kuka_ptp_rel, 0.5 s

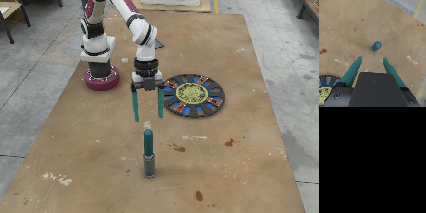R joints 53 34 74 -27 66 3, 298 -447 995, 6 -31 -95, -93 -35 6, 64. Camera 385 -996 1563, -7 72 -69, 100 10 0

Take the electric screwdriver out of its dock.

PTP_REL {A1 1.42, A2 1.85, A3 -4.44, A4 -0.12, A5 1.91, A6 5.20}
GRIP(61.0)
